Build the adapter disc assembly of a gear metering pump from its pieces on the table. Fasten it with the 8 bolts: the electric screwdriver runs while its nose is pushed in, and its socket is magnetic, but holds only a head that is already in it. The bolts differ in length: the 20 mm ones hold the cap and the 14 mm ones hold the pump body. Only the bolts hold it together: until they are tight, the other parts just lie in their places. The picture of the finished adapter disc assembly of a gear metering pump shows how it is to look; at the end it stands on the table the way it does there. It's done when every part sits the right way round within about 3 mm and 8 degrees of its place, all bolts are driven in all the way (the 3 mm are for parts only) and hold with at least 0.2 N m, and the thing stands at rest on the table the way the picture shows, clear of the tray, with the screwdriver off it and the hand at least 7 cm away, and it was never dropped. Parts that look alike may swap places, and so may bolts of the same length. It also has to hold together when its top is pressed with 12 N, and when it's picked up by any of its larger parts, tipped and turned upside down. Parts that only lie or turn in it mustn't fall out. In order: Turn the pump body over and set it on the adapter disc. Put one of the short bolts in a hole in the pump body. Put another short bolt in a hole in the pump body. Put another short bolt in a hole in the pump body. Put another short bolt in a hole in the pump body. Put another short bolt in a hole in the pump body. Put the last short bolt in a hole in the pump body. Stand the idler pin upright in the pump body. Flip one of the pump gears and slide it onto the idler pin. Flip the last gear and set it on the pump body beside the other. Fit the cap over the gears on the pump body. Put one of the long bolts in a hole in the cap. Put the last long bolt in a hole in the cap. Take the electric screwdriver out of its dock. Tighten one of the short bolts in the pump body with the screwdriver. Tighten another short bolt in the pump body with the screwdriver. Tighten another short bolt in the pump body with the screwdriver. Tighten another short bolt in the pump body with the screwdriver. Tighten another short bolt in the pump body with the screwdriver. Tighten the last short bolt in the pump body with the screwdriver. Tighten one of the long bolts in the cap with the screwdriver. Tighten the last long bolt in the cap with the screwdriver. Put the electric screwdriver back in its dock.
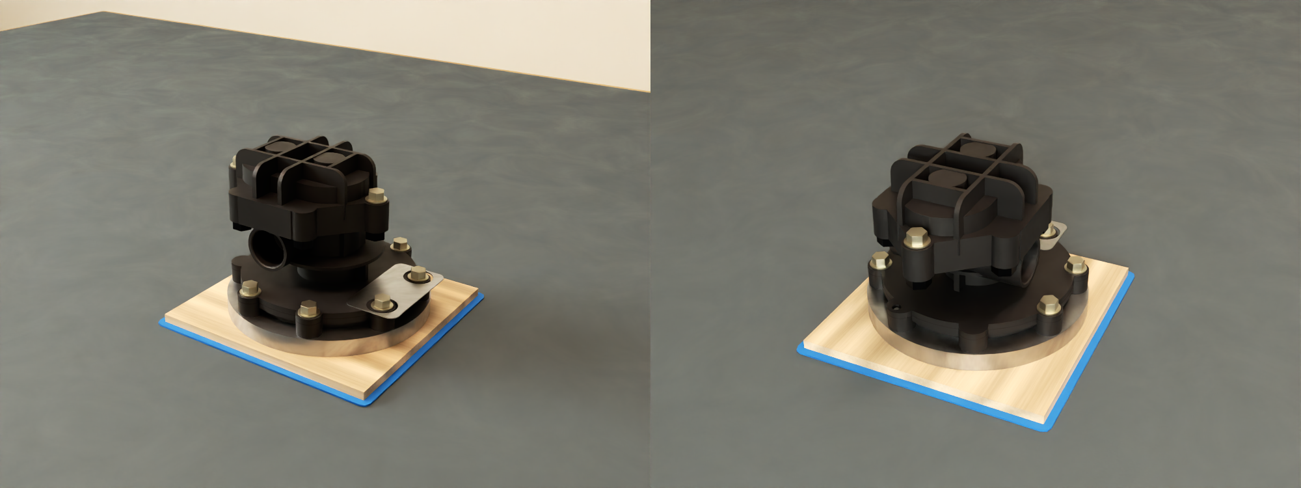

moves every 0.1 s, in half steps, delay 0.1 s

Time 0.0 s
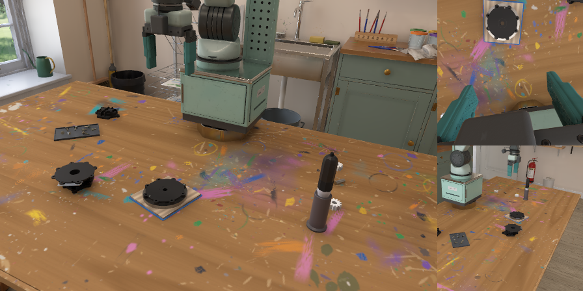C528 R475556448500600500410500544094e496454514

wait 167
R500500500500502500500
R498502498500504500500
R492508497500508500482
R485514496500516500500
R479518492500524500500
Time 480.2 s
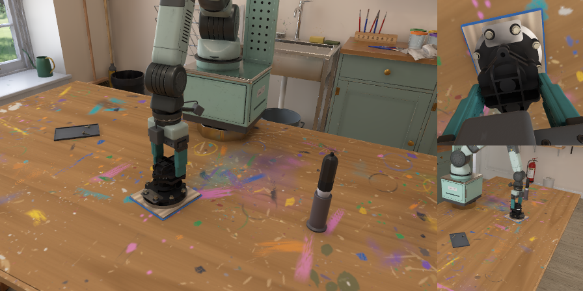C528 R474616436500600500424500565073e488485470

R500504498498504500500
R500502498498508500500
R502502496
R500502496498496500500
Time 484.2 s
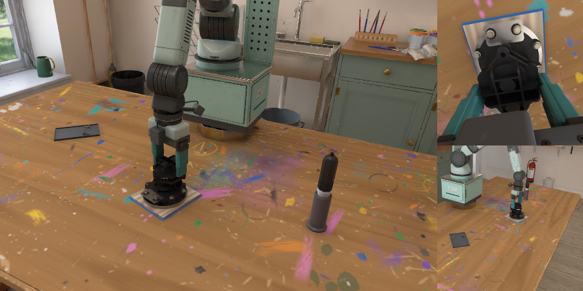C528 R475616436499600500423499564073e489485470

R505502493
R505502493498496498500
R503502494
R502502496498496498500
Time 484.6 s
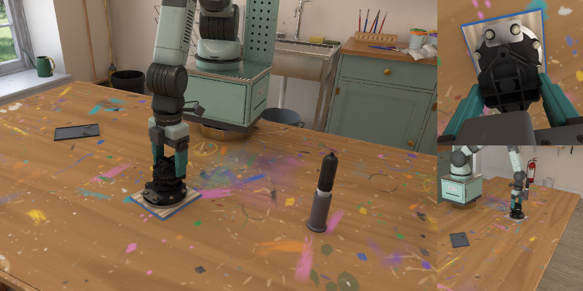C528 R475616435499600501424499565073e489485470

R500502498498496498500
R500502500
R498502502498498500500
hold
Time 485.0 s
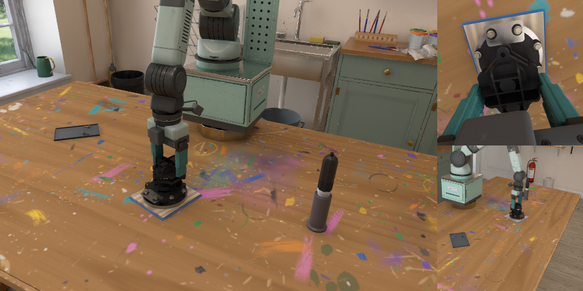C528 R474616435500600500423500563073e488485470

hold
hold
R500502502500498500500
R498502500500496500500
R496502498
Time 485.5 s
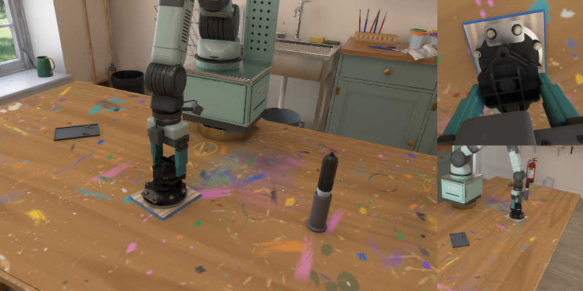C528 R474616436500600500422500563073e487484471

R496502500500504502500
R496504500500508502500
hold
R494502501498496500500
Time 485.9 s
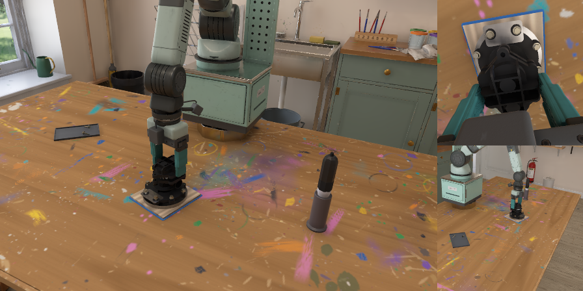C528 R474616436500600500423500564073e488485470

R494502503498492502500
R494502505500496502500
R494502505500502502500
R496504504500506502500
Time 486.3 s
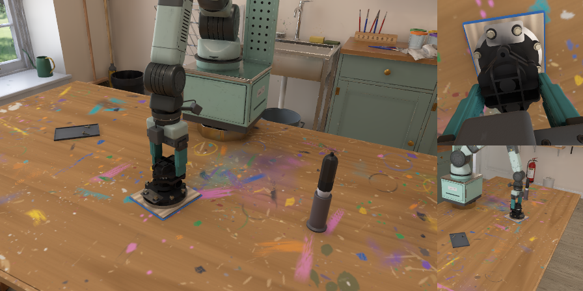C528 R474616436500600499421501562073e487484471

R498504504500506502500
R500504502500504500500
R500504502502502498500
hold
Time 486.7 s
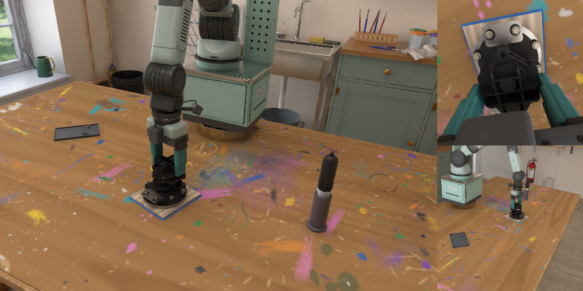C528 R474616436501600499424501565073e487484471

R500500504500498500500
R502498504500494500500
R502496502500492500500
R500500500
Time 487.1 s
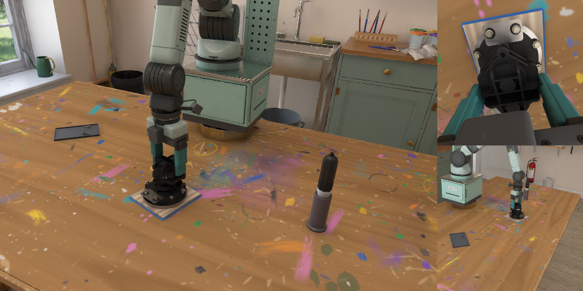C528 R474616436501600499423502563073e486484471

hold
R500504502
R500504502
hold
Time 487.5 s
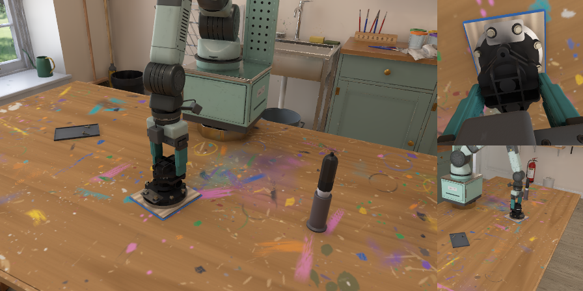C528 R474616436501600499421502562073e486484471

R500504502500504500500
R500504502500508500500
hold
R500504500502498500500
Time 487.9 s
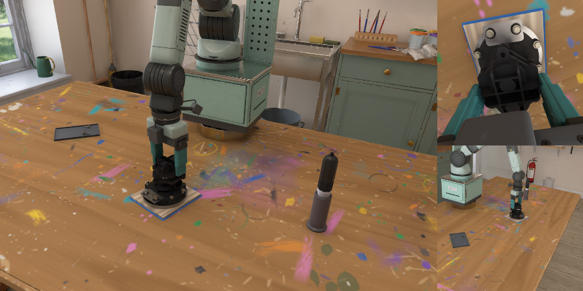C528 R474616436501600499424502564073e486484471

R500504502502494500500
R502504502500494500500
R500502502500500500500
R500504502500506500500
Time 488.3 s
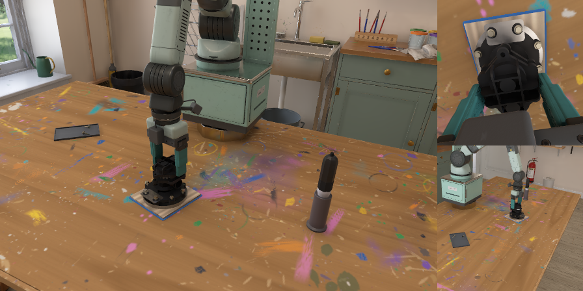C528 R474616436502600499422502562073e486484471

R500504500500506500500
hold
hold
hold
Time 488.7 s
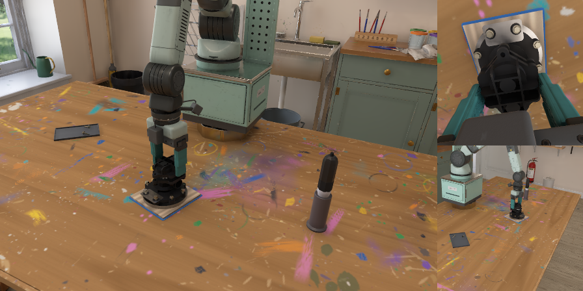C528 R474616436502600499424502565073e486484471

hold
R500502502
R500500502500498502500
R500496500
R500492500
R500490498500500502500
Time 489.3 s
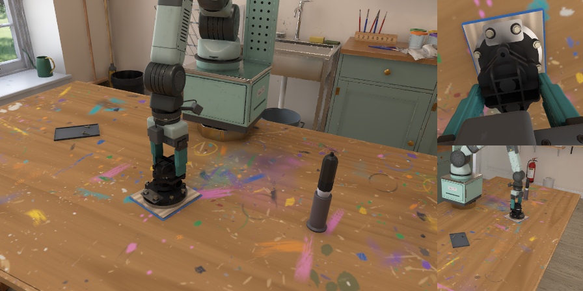C528 R474616436501600499423501564073e487484471

R500490498
R500490500500500502500
R498494500
hold
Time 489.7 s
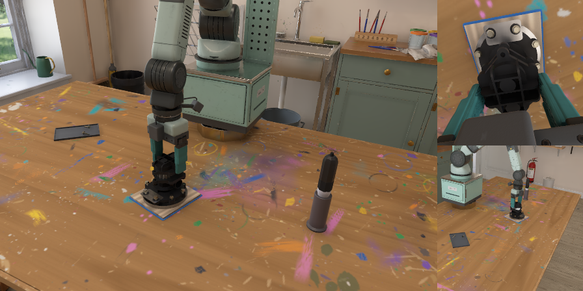C528 R474614436500600499423500564073e488483472

hold
hold
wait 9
R502500498505500506500
R504500498511500511500
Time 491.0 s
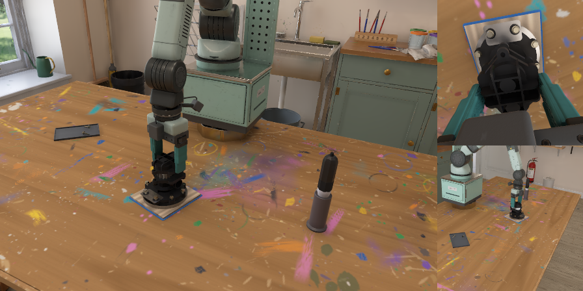C528 R474613436499600499423500564073e488483472

R504500498514502515500
R502500496512502515500
R504502498511500513500
R504500498511500513500
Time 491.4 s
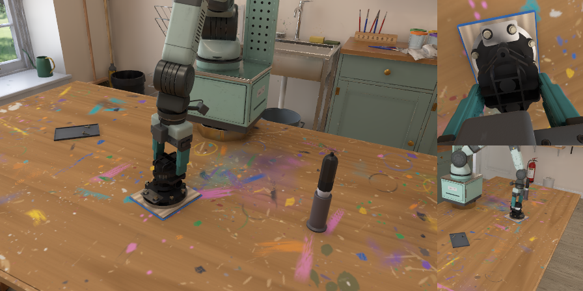C528 R475614435490599508424487564073e499485468

R500502500
R500506500
R498506502
R498504502
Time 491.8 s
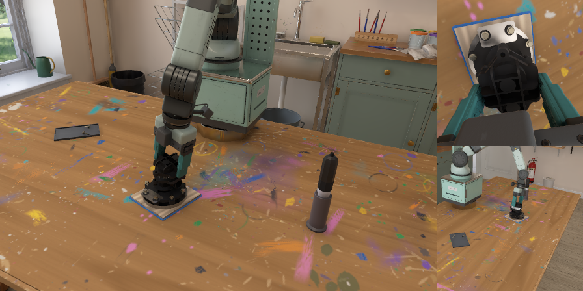C528 R475614435485598513425480563073e505488466

R496500502
R496500504
R496502502495500494500
R498502500491500489500
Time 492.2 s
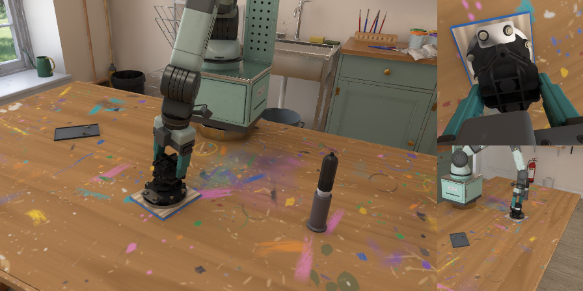C528 R474615436485598513425480563073e504488466

R498502500489500487500
R500502502489500487500
R500502502489500487500
R500502500491500489500
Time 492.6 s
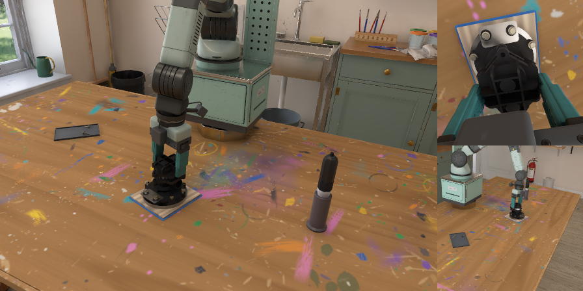C528 R474615436494600505424492565073e495485469

R500502498493500493500
R502502498
R502504500498500498500
R500506500
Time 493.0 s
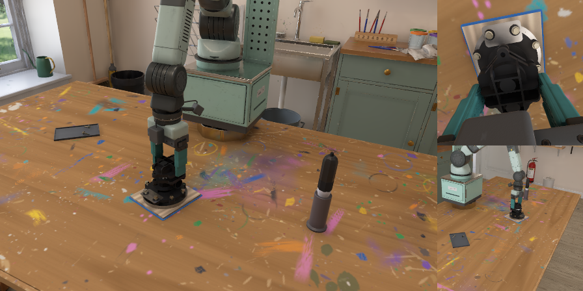C528 R474616436499600500424500565073e489484470

R500508500
R500512502
R500500500
hold
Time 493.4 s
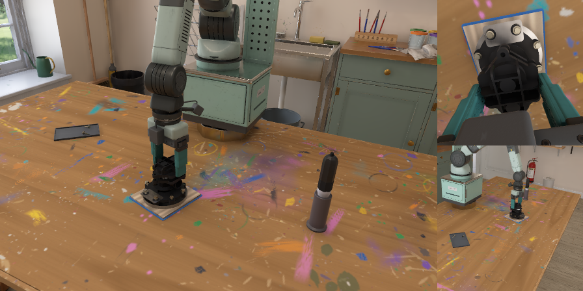C528 R474616436500600499424500565073e488485471

hold
hold
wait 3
R500502502
hold
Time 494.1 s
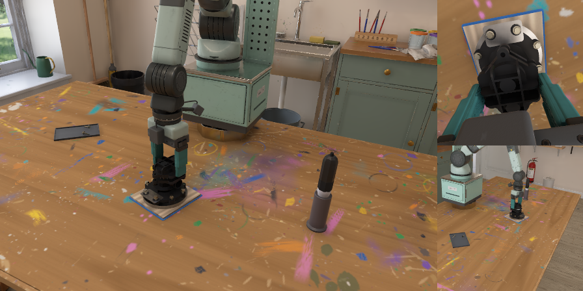C528 R474616436500600499424500565073e488484471

hold
R500504500
hold
hold
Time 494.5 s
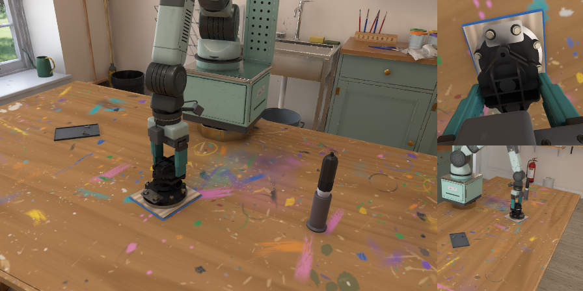C528 R474616436500600499424500565073e488484471

R498502502
hold
R500504504
R502504502
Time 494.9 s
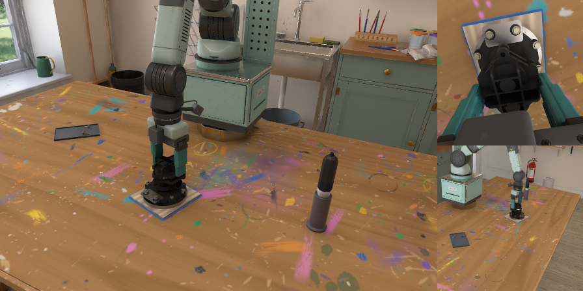C528 R474616436500600499424501565073e488484471

R504504502
hold
R502504500
R502504498
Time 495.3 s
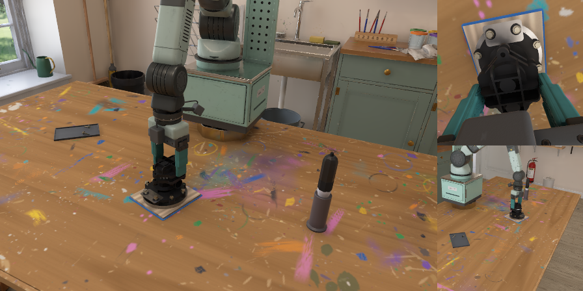C528 R474616436499600499424500565073e488484471

hold
R500502498
hold
R498504498
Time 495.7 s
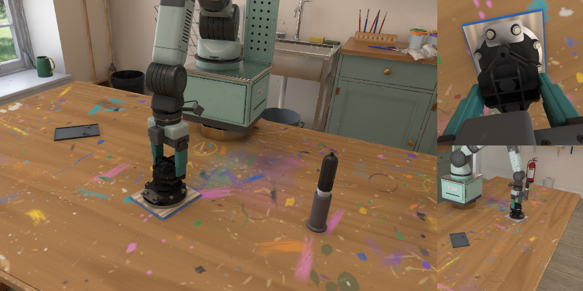C528 R474616436500600500424500565073e488484470

hold
R496502500
R496502502
hold
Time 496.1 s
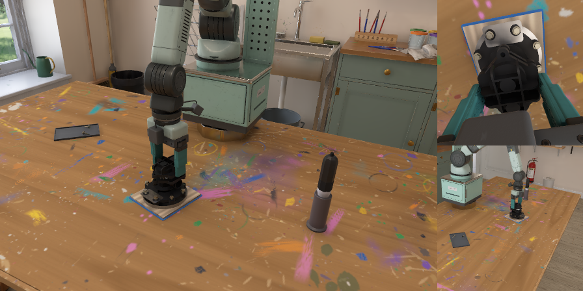C528 R474616436500600499424500565073e488485471

R498504504
R500504504
hold
R502502504
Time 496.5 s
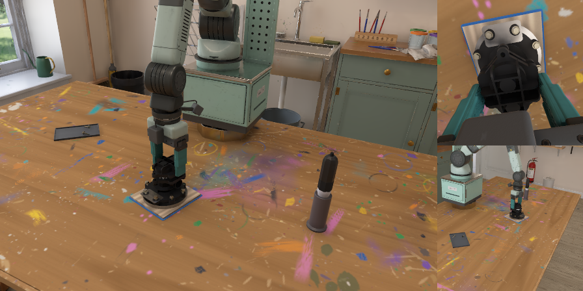C528 R474616436500600499424501565073e487484471

R505504506
R504504504
R504504502
R504504500
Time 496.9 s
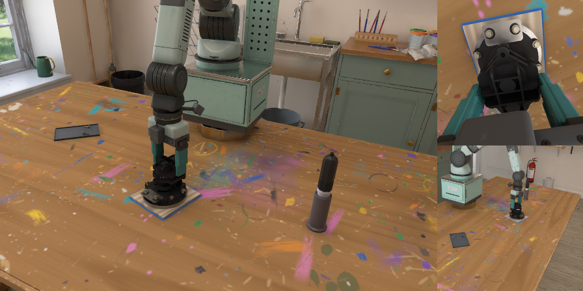C528 R475616436500600499424500565073e488484471

R506504499
hold
R506504497
R504504496
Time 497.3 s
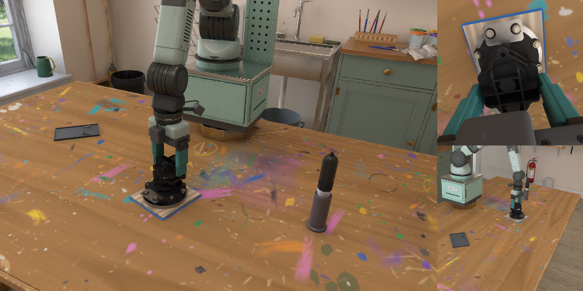C528 R475616436499600499424500565073e489484471

hold
R504502496
R501502494
hold
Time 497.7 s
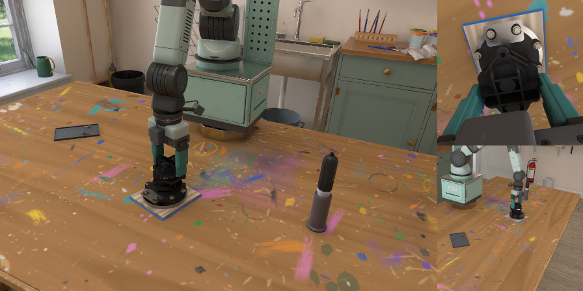C528 R475616435499600500424500565073e489484470

R500502496
R498502496
R496502496
R496502498
